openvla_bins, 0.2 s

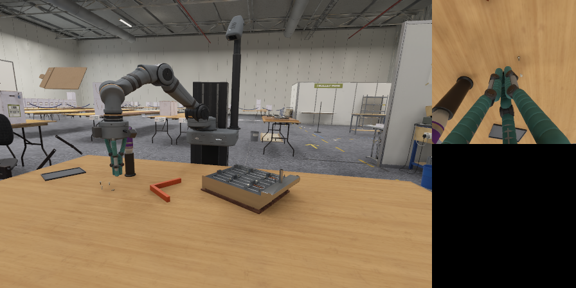R -382 110 795, -3 98 18, 31 18 -93, 6. Base. Camera 1086, 2 -98 -19

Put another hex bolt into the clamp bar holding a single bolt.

133 106 124 128 128 128 0 128 128 128
